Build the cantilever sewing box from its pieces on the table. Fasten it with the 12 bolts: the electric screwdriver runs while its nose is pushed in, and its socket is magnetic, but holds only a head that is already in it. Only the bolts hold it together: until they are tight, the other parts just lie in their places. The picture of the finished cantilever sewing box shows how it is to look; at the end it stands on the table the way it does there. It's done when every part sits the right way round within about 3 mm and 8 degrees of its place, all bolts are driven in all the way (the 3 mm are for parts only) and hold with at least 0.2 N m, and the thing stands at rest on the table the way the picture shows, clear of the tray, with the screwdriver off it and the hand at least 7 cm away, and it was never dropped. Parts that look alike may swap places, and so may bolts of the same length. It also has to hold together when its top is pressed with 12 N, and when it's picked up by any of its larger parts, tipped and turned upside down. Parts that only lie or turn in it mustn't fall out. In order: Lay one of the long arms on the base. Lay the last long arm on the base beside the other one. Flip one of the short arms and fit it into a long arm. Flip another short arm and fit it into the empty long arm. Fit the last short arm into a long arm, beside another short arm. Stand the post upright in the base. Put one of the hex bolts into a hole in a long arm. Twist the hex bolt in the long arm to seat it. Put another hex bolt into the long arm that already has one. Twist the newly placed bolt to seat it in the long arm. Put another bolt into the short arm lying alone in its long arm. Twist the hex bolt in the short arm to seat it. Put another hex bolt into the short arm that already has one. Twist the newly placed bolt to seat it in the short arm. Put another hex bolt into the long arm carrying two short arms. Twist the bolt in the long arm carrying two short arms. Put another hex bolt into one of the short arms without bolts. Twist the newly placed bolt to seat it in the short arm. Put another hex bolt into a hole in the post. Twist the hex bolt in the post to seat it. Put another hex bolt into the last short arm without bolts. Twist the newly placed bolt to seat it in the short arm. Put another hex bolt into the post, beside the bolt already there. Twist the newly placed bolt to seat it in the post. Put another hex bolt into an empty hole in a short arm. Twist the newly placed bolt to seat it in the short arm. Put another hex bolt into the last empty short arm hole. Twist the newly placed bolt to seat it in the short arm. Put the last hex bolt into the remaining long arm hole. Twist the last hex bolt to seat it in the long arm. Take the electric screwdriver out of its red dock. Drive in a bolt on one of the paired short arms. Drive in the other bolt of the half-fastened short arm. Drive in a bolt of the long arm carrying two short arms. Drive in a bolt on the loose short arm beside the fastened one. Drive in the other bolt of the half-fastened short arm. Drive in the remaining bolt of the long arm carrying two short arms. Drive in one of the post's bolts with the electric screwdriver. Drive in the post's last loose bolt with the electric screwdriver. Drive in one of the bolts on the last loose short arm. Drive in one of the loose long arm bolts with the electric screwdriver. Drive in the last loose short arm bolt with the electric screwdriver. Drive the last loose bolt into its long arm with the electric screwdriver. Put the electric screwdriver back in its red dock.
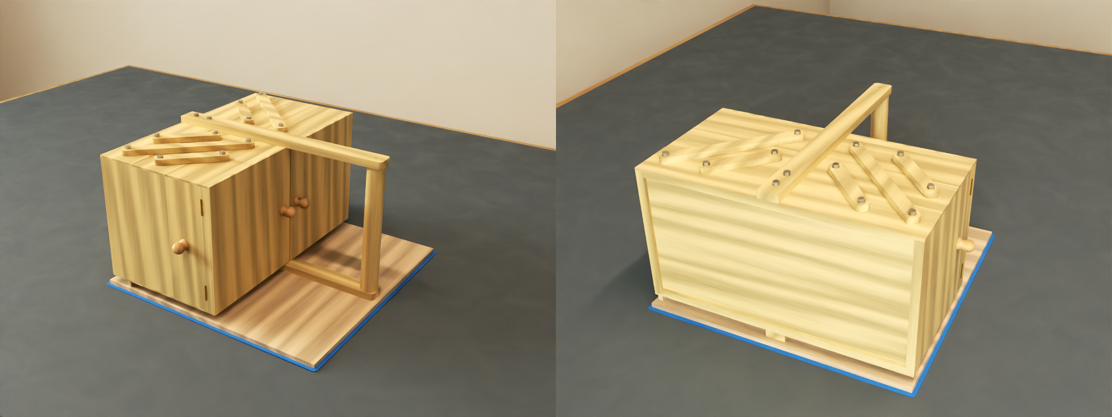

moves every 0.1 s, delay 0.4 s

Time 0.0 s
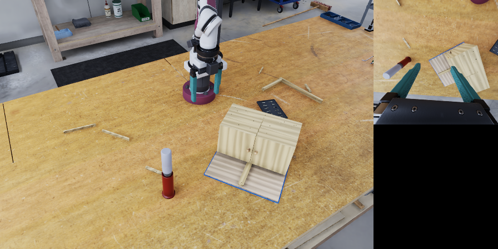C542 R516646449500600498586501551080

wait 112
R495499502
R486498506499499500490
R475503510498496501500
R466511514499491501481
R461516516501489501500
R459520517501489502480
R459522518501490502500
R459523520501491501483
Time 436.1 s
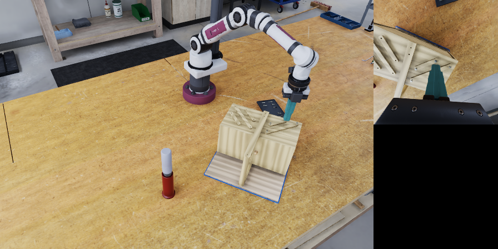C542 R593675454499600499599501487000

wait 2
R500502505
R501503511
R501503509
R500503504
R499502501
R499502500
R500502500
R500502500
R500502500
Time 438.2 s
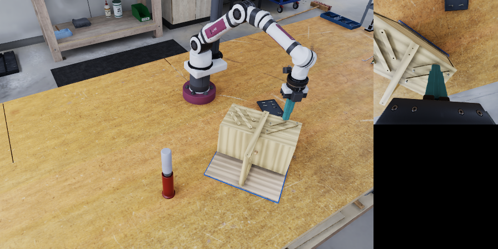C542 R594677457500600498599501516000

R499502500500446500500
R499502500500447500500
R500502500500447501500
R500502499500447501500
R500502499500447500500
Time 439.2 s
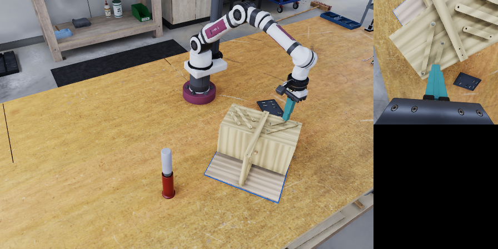C542 R594677458502600500443501582000

R500502500500486500500
hold
hold
hold
R499502500500503500500
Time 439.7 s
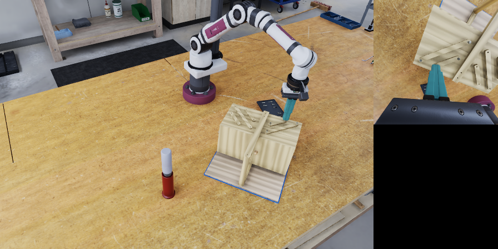C542 R593677458501600501401501510000

R499502500500521500500
R500502500500541500500
R500502500500551500500
R500502500500553500500
R500502500500554500500
R500502500500554500500
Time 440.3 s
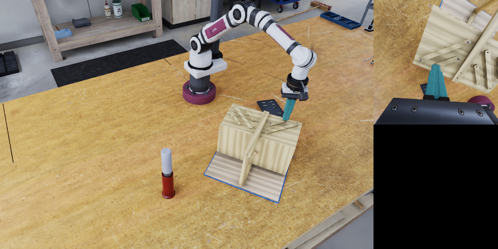C542 R593677458501600501402501517000

R500502500500554500500
R500502500500554500500
R500502500500553500500
R500502500500554500500
R500502500500554500500
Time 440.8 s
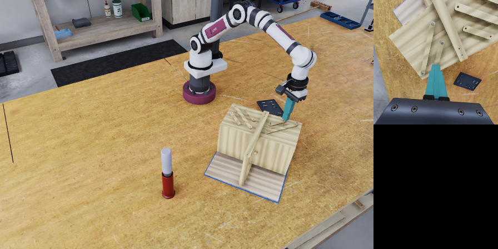C542 R594677458502600500461501592000

R500502500501553500500
R500502500501554500500
R500502500500554500500
R500502500500554500500
R500502500500554500500
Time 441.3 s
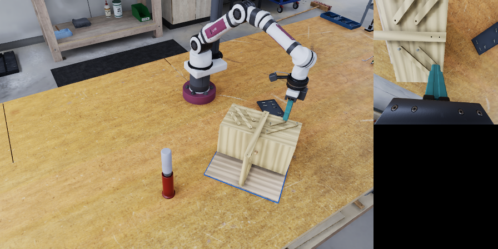C542 R594677457501600498557501582000

R499502500500553500500
R499502500500553500500
R500502500500554500500
R500501500500554500500
R500501500500554499500
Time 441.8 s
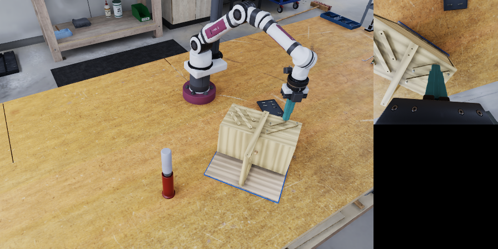C542 R594677457499600498600501494000

R500501500500554499500
R500501501500554500500
R500501500500553500500
R500501500500553500500
R500501500500553500500
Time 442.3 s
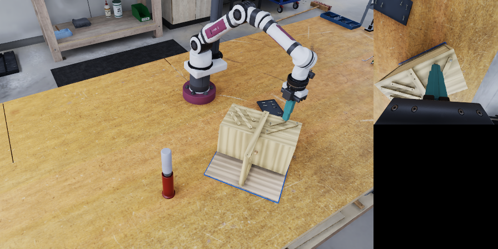C542 R593677457498600500548501412000

R500501500500553500500
R500501500500551500500
R500501500500534500500
hold
hold
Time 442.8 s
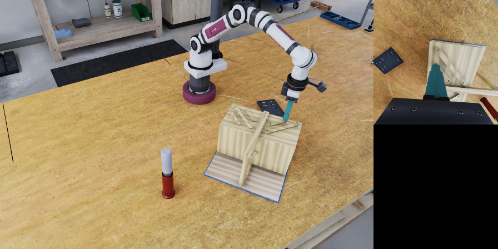C542 R593677457499600502450501413000

hold
hold
hold
hold
hold
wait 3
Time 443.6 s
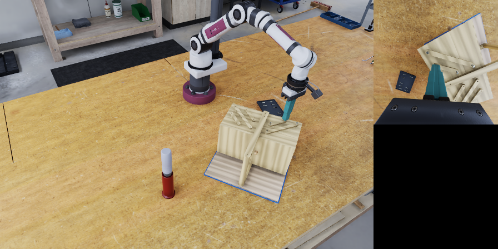C542 R593677458500600502415501448000

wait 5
R500496502
R501489505500498501500
R503490511500494502500
R505498518501489502514
R506506523502485503507
R505510524503484504500
R505513525503484504500
R505515526502483504500
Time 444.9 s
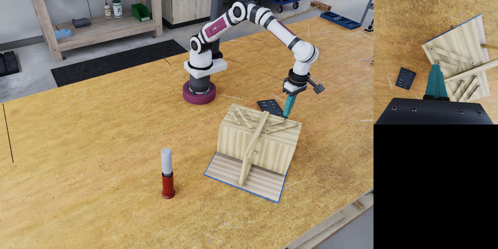C542 R594674461498600502418500442000

R505517527502483504506
R505518527503484504500
R505519527503484504500
R503520528502484504500
R503521527502484504500
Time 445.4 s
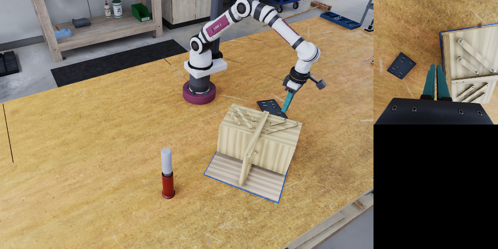C542 R596680473491600504438497422004

R503522526503484503500
R503523526503484503500
R503523526502484504500
R502523525502483504500
R502524524503484503500
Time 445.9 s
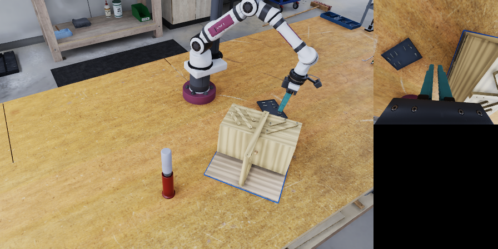C542 R598691488481598503466496406010

R502526522503486503500
R501527519502488503500
R501524514501492501500
R500519507501496500500
R500512503
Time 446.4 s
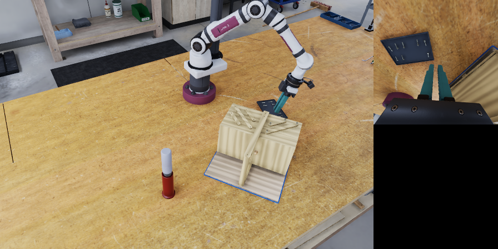C542 R600705503473596499499499400010

hold
hold
hold
hold
hold
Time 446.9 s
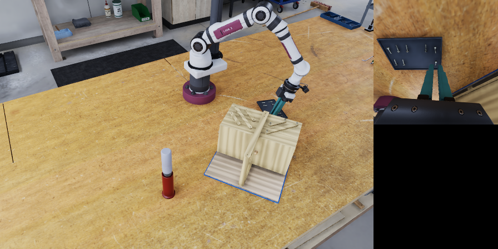C542 R600716508471596498510501401010

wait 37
R500501500
R500504500
R500506500
R500506502
R499505503
R499503504
R499502504
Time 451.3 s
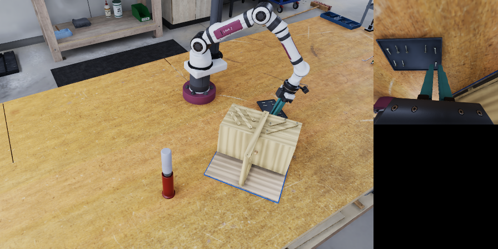C542 R600717508471596498510501400010

R500500503
R501498501500499500500
R501497501500496500500
R501498500500493500500
R502498500500490500500
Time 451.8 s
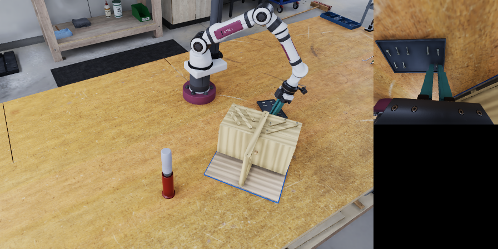C542 R600719510471596498510501400010

R502498500500488500500
R501498500500489500500
R501499500500492500500
R501499500500496500500
R501499500500499500518
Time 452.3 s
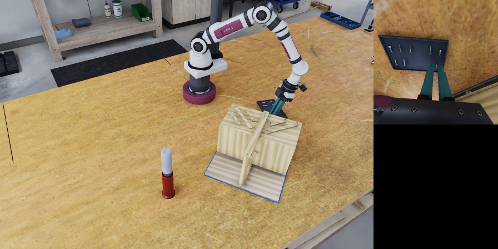C542 R601717510472596494522501403010

R500500500
hold
hold
hold
hold
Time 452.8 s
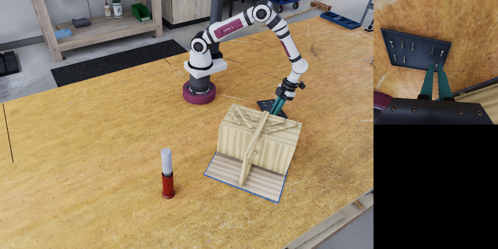C542 R601717510472596491532501405010

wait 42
R500500500500500500485
hold
hold
hold
hold
hold
hold
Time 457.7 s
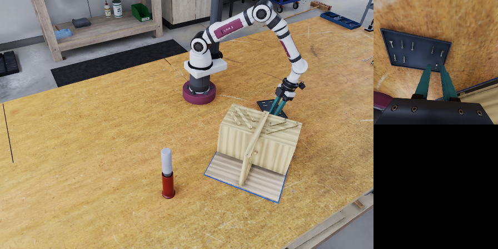C542 R601717510472596491532501405015

R500503500
R500505499
R500506499
R500505500
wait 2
R500501500500500500487
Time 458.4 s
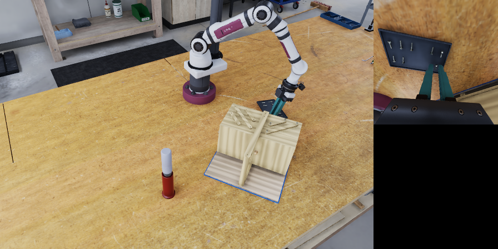C542 R601718510472596491532501405013

hold
hold
hold
hold
hold
hold
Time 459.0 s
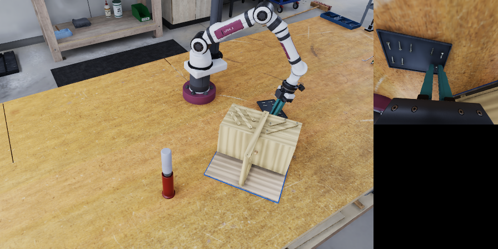C542 R601719510472596491532501405006

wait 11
R500500500
R500492500
R500481500500500499500
R499469499499500496500
R499459497498501494500
R498453492499503492500
R496451488501504491500
R494453483504504490500
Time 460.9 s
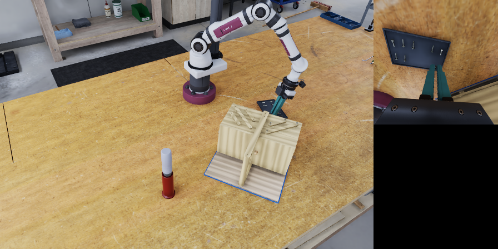C542 R601715510473596491532500405006

R493455478507505489500
R491460475509506487500
R489466472509506486500
R488472470509505486500
R486476469509505486500
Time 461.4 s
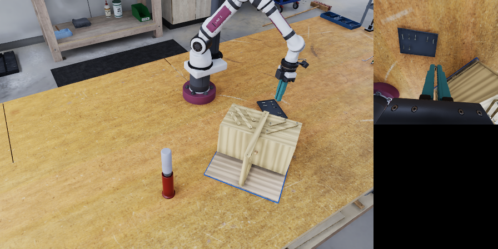C542 R599688504492600495526497403006

R484481468507505485500
R483484469506505484500
R482488469505505484500
R481491470504504484500
R481493471503505483500
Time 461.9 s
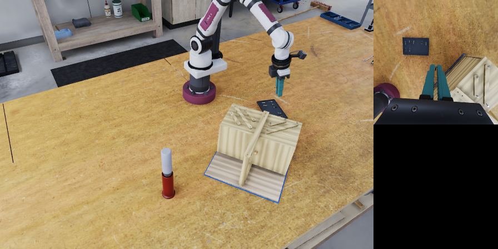C542 R592671488520597512516509402006

R480495472502505483500
R479497474500506483500
R479499476499507483500
R480501477498507484500
R480502478498507484500
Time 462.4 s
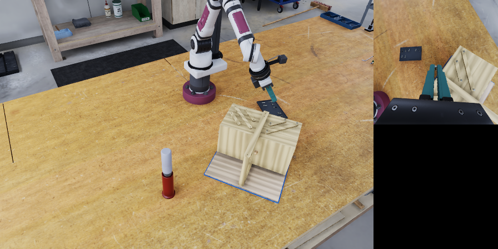C542 R582666471552584517511513402006

R480504479497508484500
R480505480496509485500
R480508482495509486500
R481510483496510488500
R483514486498509491500
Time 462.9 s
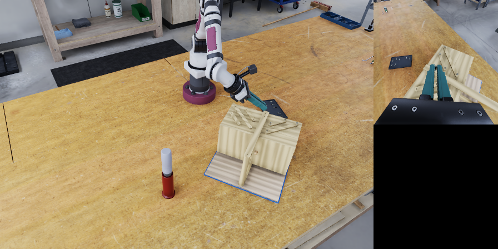C542 R570666458578562508502509400006

R487516490500506495500
R493515495500503498500
R498512498
R500507500
hold
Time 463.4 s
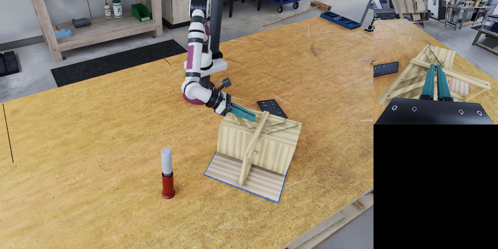C542 R561671449589544491488504401006

hold
R500500500
hold
hold
hold
hold
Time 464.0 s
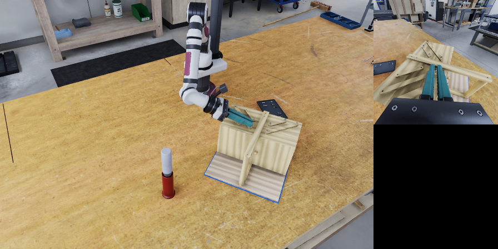C542 R559676448590542489486504401006

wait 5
R499501500499500500500
R498501500498500501500
R499501500
hold
R500501500
hold
R500501500
R500501500
R500502500
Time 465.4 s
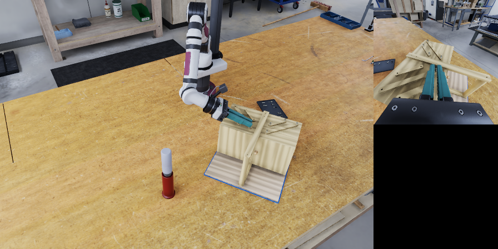C542 R558676448590543488486502401006

R500502500
R500502500
R500502500
hold
hold
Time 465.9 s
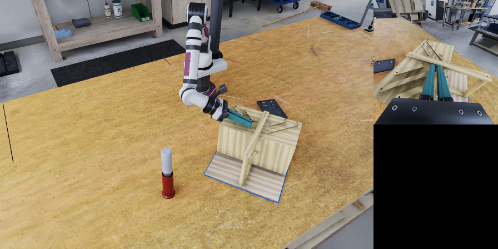C542 R558677448590543488486502401006

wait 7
R500500500500500500515
R500500500500500500507
hold
hold
hold
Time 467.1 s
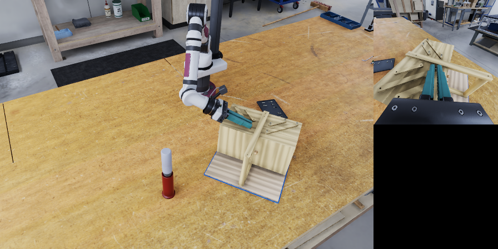C542 R558678448590543488486502401006

hold
R500498500
R500490500498499501500
R499483499496496503500
R499485498492489509500
R500490498487483514495
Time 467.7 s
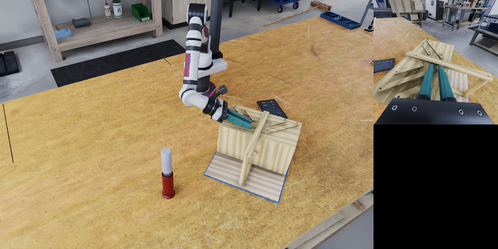C542 R558678448590543488486502401013

R500494498485480517500
R499496498485479518487
R499497498486479519500
R500498498487479520500
R500499498487480520500
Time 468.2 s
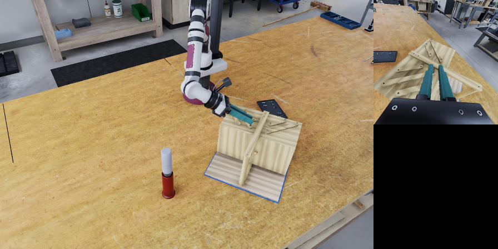C542 R558672447586551494498492400013

R499500498487480520500
R499501499488480521500
R500502499489481521500
R499503498490481521500
R499504498491481521500
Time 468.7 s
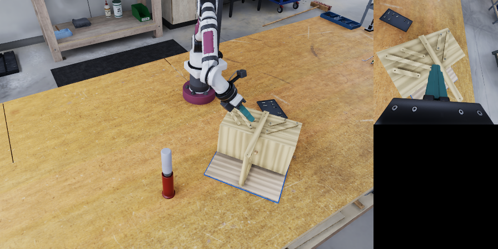C542 R558669446559581507547473416000

R500505498492482520500
R500507498493484518500
R500510498496488513500
R500511499499493508500
hold
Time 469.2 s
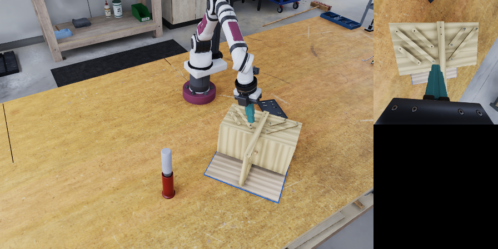C542 R558670445520598503583485446000

R500502500500499501500
hold
hold
hold
hold
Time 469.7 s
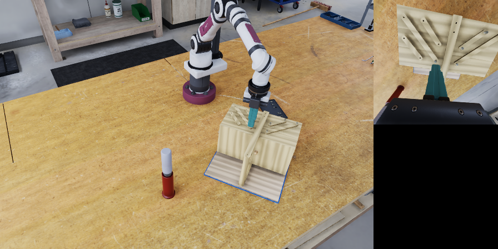C542 R559675444499600499593501464000

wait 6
R500500501
R501501506
R503503510
R502504508
R501503503
R500502500
R500502500
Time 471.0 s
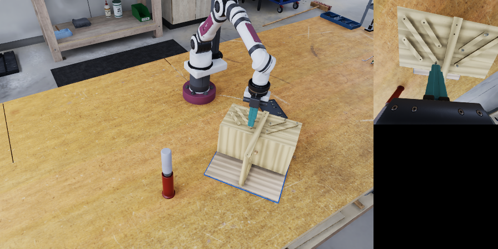C542 R559675446499600499593501464000

R500502500
R500502500
R500502500
hold
hold
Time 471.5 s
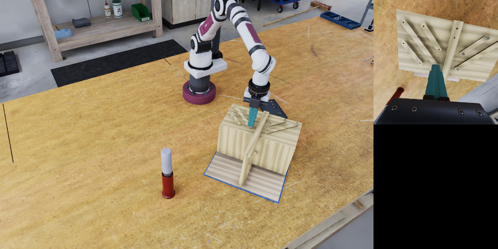C542 R559677447499600499593501464000

R501502500500497500500
R501502500500478500500
R500502501500458500500
R500503501500449500500
R500502500500447500500
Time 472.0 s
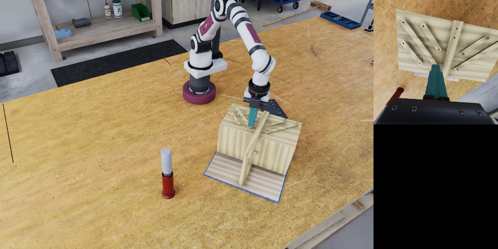C542 R559677447499600499594501465000

R500502500500446501500
R499502500500447501500
R500502500500447500500
R500502500500447500500
R499502500500447501500
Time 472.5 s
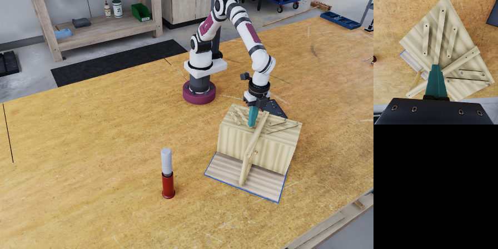C542 R560677448500600498589501545000

R499502500500447501500
R500502500500447500500
R500502500500447500500
R500502500500447500500
R500502500500447500500
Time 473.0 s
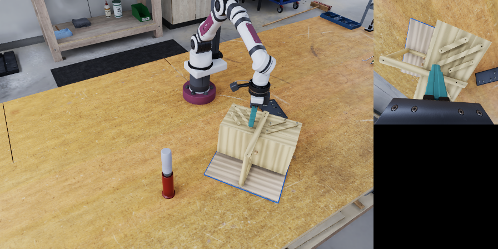C542 R560677448501600499519501598000

R500502500500447500500
R500502500500450500500
R500502500500469500500
hold
hold
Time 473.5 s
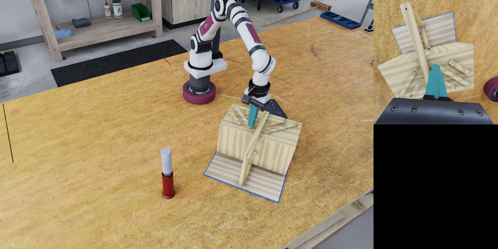C542 R560677449502600500427501569000

R500502500500500500500
hold
R500502500500504500500
R500502500500523500500
R500502500500543500500
R500502500500551500500
